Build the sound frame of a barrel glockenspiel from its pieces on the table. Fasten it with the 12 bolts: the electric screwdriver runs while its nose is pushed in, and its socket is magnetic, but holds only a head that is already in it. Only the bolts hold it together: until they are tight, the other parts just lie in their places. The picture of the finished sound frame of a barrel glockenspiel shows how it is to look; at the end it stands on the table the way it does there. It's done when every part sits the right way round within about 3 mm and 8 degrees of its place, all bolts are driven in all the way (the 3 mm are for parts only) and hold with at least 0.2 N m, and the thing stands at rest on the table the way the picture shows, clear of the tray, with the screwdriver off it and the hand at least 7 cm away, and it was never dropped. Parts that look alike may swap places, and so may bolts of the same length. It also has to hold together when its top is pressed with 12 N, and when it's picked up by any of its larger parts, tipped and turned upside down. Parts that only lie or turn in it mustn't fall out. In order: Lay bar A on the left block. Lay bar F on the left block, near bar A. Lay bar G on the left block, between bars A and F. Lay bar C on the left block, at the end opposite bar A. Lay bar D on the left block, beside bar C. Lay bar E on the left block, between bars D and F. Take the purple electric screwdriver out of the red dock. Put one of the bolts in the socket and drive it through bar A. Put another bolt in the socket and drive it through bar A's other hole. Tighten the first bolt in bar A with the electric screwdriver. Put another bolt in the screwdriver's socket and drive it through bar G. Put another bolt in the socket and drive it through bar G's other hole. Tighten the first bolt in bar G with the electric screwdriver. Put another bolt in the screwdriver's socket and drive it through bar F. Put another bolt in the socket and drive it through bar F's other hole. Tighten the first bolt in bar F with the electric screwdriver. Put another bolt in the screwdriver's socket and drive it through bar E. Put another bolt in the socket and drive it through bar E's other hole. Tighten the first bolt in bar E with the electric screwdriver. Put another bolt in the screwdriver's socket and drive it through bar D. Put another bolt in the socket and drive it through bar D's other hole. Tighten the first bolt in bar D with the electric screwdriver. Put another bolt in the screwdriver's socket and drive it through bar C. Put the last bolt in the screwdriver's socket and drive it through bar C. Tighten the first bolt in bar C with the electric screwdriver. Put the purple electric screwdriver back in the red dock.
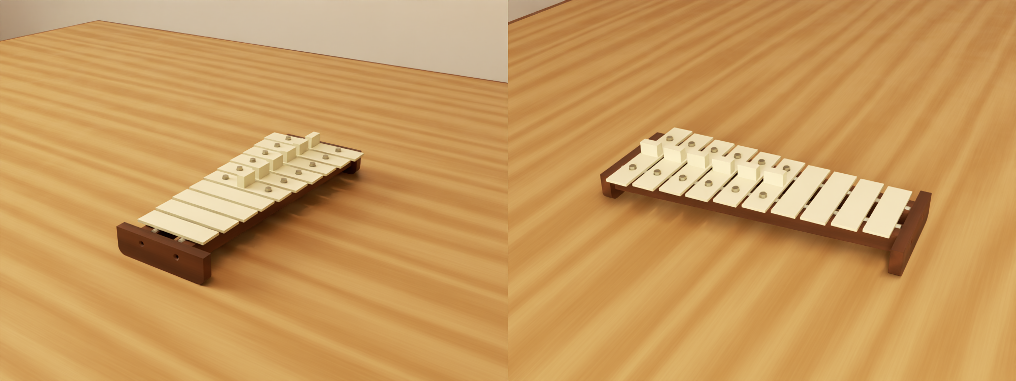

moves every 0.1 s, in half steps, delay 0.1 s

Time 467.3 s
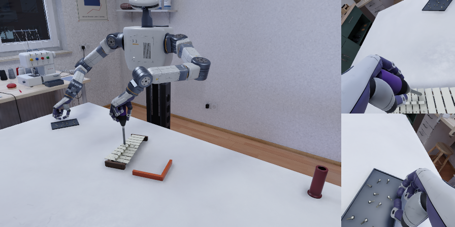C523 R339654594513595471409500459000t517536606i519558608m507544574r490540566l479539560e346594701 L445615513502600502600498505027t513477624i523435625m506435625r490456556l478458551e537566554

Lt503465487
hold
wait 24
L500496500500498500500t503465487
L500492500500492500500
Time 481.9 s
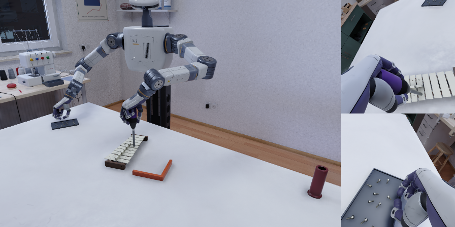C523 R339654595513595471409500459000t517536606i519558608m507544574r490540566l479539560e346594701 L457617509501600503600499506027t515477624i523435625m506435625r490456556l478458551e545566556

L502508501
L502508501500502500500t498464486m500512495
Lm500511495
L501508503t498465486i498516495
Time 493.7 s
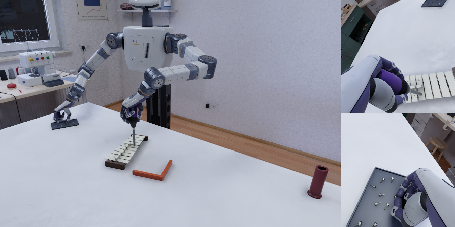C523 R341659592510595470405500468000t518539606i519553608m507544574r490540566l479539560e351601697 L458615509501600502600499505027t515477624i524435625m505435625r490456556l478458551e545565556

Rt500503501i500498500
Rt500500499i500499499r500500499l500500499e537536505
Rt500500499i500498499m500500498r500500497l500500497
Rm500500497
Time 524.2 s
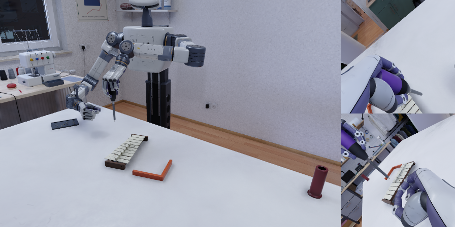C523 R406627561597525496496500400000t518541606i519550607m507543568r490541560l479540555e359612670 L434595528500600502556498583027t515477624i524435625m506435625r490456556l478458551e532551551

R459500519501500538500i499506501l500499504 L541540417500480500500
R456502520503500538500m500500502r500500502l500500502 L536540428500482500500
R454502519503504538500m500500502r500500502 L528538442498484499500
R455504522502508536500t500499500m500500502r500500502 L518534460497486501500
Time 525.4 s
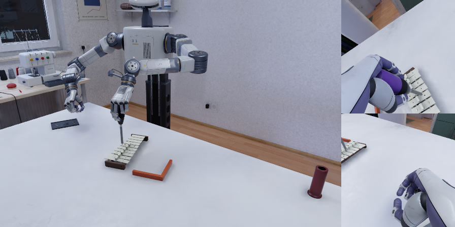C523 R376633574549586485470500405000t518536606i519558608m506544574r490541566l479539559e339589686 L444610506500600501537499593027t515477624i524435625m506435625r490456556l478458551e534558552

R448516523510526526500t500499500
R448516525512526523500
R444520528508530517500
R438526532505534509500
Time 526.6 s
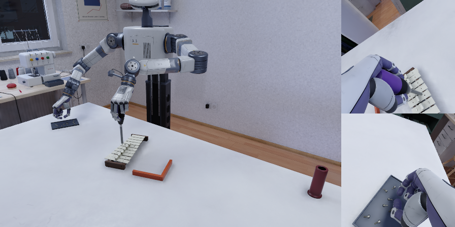C523 R344651587518595474418500443000t517536606i519558608m506544574r490541566l479539559e346595697 L444610506500600501537499593027t515477624i524435625m506435625r490456556l478458551e534558552

R497516501
R500510500
R500504500
hold
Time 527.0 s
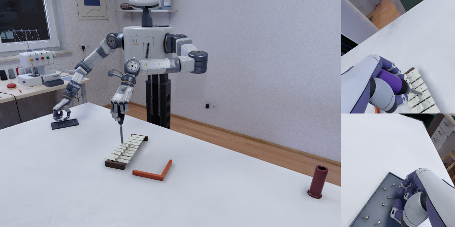C523 R343654587518595473417500445000t517536606i519558608m506544574r490541566l479539559e347597697 L444610506500600501537499593027t515477624i524435625m506435625r490456556l478458551e534558552

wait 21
L499502502
L498504504e500496500
L498508505
L498506504
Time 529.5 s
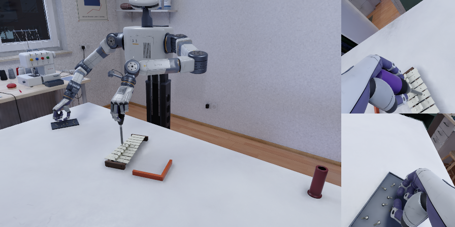C523 R343654587517595474417500445000t517536606i519558608m506544574r490541566l479539559e347596697 L444611506500600501537499593027t515477624i524435625m506435625r490456556l478458551e534558552

L498508504
L497508501
L499506502
L500504500
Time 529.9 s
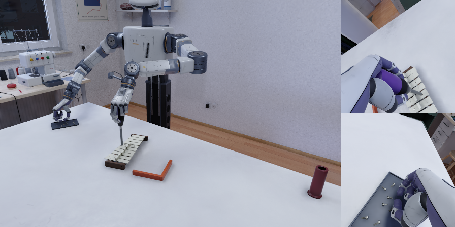C523 R343654587517595474417500445000t517536606i519558608m506544574r490541566l479539559e347596697 L444614507500600501537499593027t515477624i524435625m506435625r490456556l478458551e533559552

hold
L500500500
hold
hold
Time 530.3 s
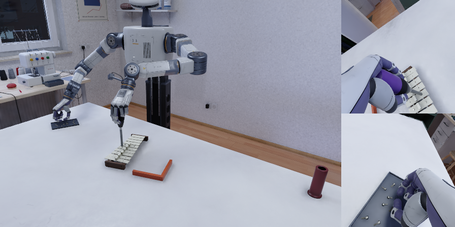C523 R343654587517595474417500445000t517536606i519558608m506544574r490541566l479539559e347596697 L444615507500600501537499593027t515477624i524435625m506435625r490456556l478458551e533559552

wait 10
L501498503
hold
hold
L500500500
L500502500
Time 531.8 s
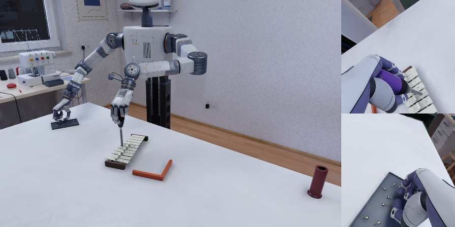C523 R343654587517595474417500445000t517536606i519558608m506544574r490541566l479539559e347596697 L444615507500600501537499593027t515477624i524435625m506435625r490456556l478458551e533559552

hold
L499500502
hold
hold
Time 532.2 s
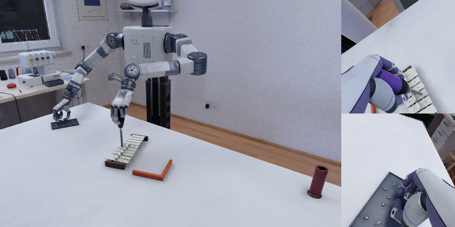C523 R343654587517595474417500445000t517536606i519558608m506544574r490541566l479539559e347596697 L444616507500600501537499593027t515477624i524435625m506435625r490456556l478458551e533560552

L500498500
hold
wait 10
L500498500
hold
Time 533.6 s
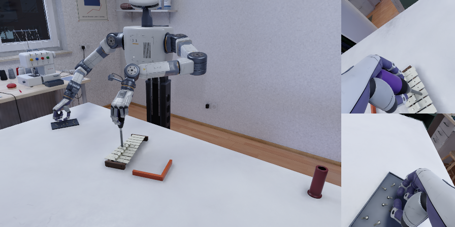C523 R343654587517595474417500445000t517536606i519558608m506544574r490541566l479539559e347596697 L444616507500600501537499593027t515477624i524435625m506435625r490456556l478458551e533560552

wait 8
L501500503
L502500505
L502500505
L502500505
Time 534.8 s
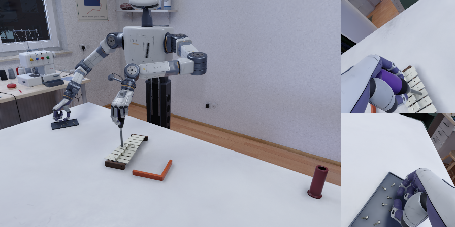C523 R343654587517595474417500445000t517536606i519558608m506544574r490541566l479539559e347596697 L444616507500600501537499593027t515477624i524435625m506435625r490456556l478458551e534560552

L503500503502500501500t504465487i497516495m500515494
L503500503
L502500501
L499500497
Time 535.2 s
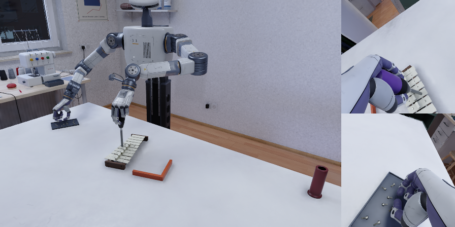C523 R343654587517595474417500445000t517536606i519558608m506544574r490541566l479539559e347596697 L444616508499600501537500593027t515477624i523435625m507434625r490456556l478458551e534560552

L497500497
hold
hold
hold
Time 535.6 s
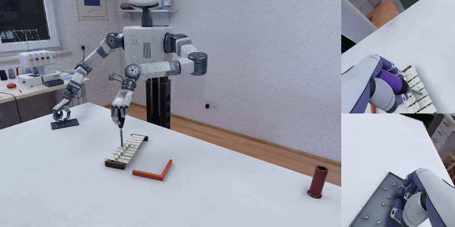C523 R343654588517595474417500445000t517536606i519558608m506544574r490541566l479539559e347596697 L444616507500600501537499593027t515477624i523435625m507435625r490456556l478458551e534560552

hold
Lt503465487
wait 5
Li498516495
L500502500
L503504499
L503506499
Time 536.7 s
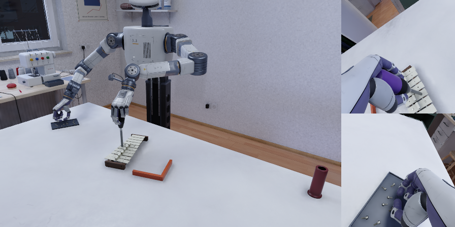C523 R343654588517595473417500445000t517536606i519558608m506544574r490541566l479539559e347596697 L444616507500600501537499593027t515477624i523435625m507435625r490456556l478458551e534560552

L503508497
L503510499
hold
L503508499
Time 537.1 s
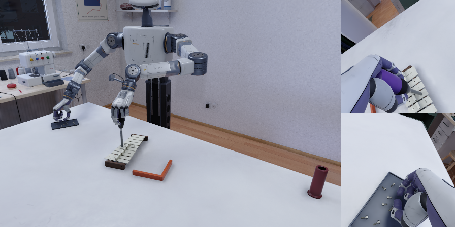C523 R343654588517595473417500445000t517536606i519558608m506544574r490541566l479539559e347596697 L444616507499600501537499593027t515477624i523435625m507435625r490456556l478458551e534560552

L503508499
hold
hold
hold
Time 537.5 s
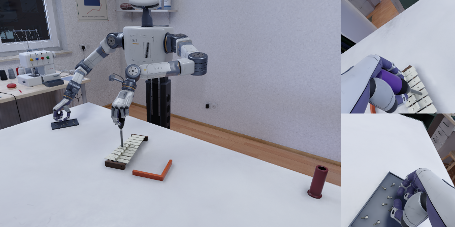C523 R343654588517595473417500445000t517536606i519558608m506544574r490541566l479539559e347596697 L444616507499600501537499593027t515477624i523435625m507435625r490456556l478458551e534560552

hold
L503508499t502465487
L503510499i498515495
hold
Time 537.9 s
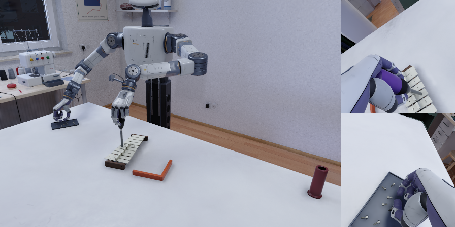C523 R343654588517595473417500445000t517536606i519558608m506544574r490541566l479539559e347596697 L444616507499600501537499593027t515477624i523435625m507435625r490456556l478458551e534560552

hold
hold
hold
hold
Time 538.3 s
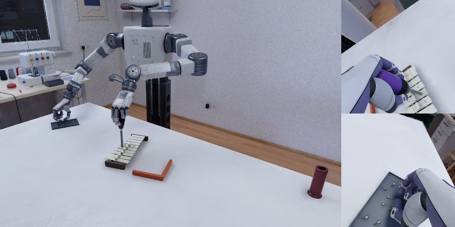C523 R343654588517595473417500445000t517536606i519558608m506544574r490541566l479539559e347596697 L444616507499600501537499593027t515477624i523435625m507435625r490456556l478458551e534561552

L500510500
hold
L503508499
hold
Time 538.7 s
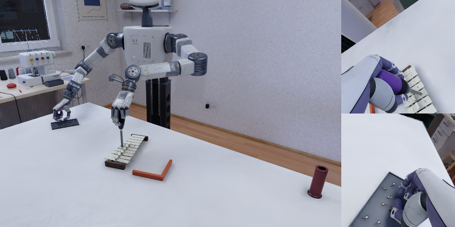C523 R343654588517595473417500445000t517536606i519558608m506544574r490541566l479539559e347596697 L444617507499600501537499593027t515477624i523435625m507435625r490456556l478458551e534561552

hold
hold
hold
L502506501
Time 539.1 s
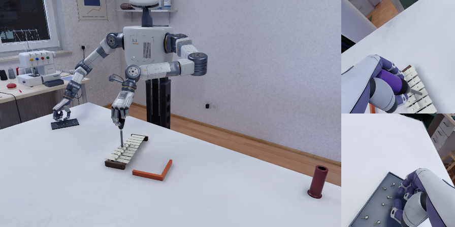C523 R343654588517595473417500445000t517536606i519558608m506544574r490541566l479539559e347596697 L444617507499600501537499593027t515477624i523435625m507435625r490456556l478458551e534561552

L502502501
Lt503465487
L503502499
hold
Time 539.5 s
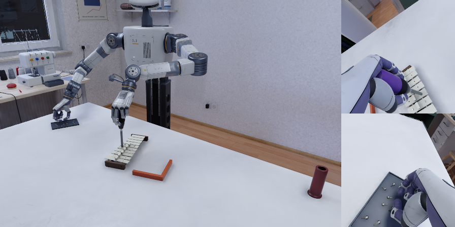C523 R343654588517595473417500445000t517536606i519558608m506544574r490541566l479539559e347596697 L444616507499600501537499593027t515477624i523435625m507435625r490456556l478458551e534561552

hold
hold
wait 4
L500502500501496498500
L500500500501492498500
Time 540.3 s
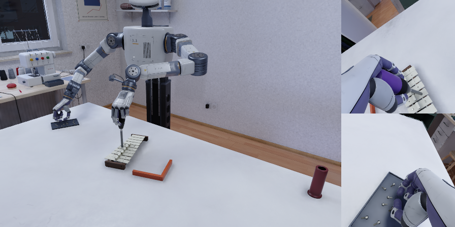C523 R343654588517595473417500445000t517536606i519558608m506544574r490541566l479539559e347596697 L444616507499600501537499593027t515477624i523435625m507435625r490456556l478458551e534561552

L500498500500492500500
L500496500500492500500
L500496500500502500500
L498496499500514500500
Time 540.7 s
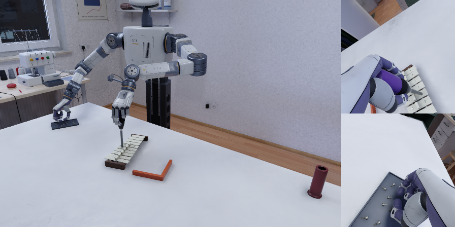C523 R343654587517595474417500445000t517536606i519558608m506544574r490541566l479539559e347596697 L444616507499600501532499595027t515477624i523435625m507435625r490456556l478458551e533561552

L500494500500504500500e501490498
L501492498500490500500
R499500502 L500492500500498500500
L500492500500514500500
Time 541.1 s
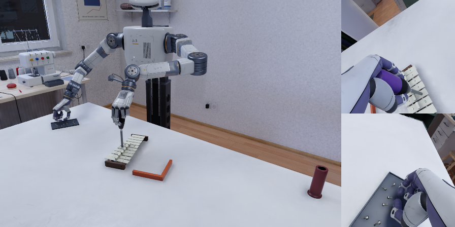C523 R343654587518595474417500445000t517536606i519558608m506544574r490541566l479539559e347596697 L444616507499600502533499594027t515477624i523435625m507435625r490456556l478458551e533560552

L502492501500504500500
L502492501500488500500
L499496502500496500500
L500498500500512500500
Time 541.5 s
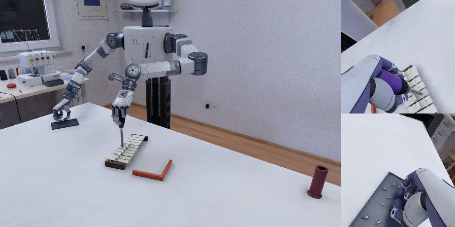C523 R343654588517595474417500445000t517536606i519558608m506544574r490541566l479539559e347596697 L444615507499600502533499594027t515477624i523435625m507435625r490456556l478458551e534560552

R500500500 L503498499501506498500
L502496501500490500500
L499494502498494499500
L497494501500504500500
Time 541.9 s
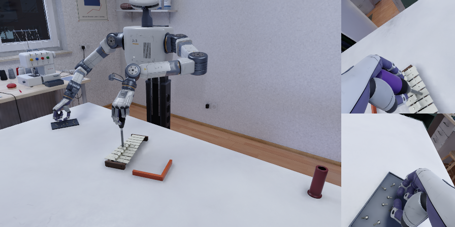C523 R343654588517595474417500445000t517536606i519558608m506544574r490541566l479539559e347596697 L445615507499600502534499594027t515477624i523435625m507435625r490456556l478458551e534560552

L500496500500506500500
hold
hold
hold
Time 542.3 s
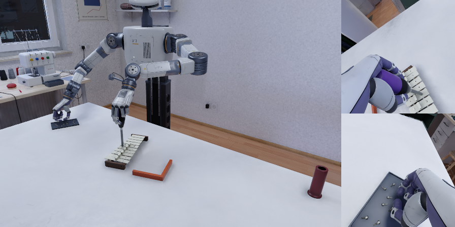C523 R343654588517595474417500445000t517536606i519558608m506544574r490541566l479539559e347596697 L445615506500600501537499593027t515477624i523435625m507435625r490456556l478458551e534560552

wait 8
Lt504465487
hold
hold
hold
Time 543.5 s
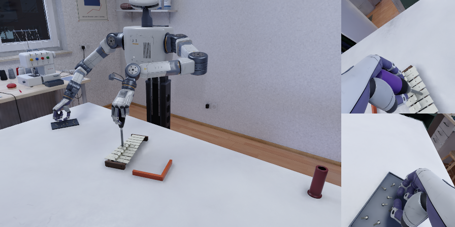C523 R343654588517595474417500445000t517536606i519558608m506544574r490541566l479539559e347596697 L445615507500600501537499593027t515477624i524435625m507435625r490456556l478458551e534560552

hold
hold
hold
hold
hold
hold
hold
Lt503465487
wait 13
Li498514495
hold
hold
hold
hold
hold
hold
hold
hold
Lm498515493
hold
hold
Lm500515494
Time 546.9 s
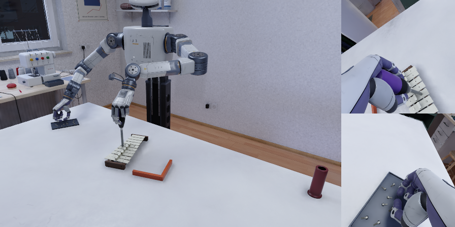C523 R343654588517595474417500445000t517536606i519558608m506544574r490541566l479539559e347596697 L445615507500600501537499593027t515477624i523435625m505435625r490456556l478458551e534560552

hold
Lt502465487
hold
hold
hold
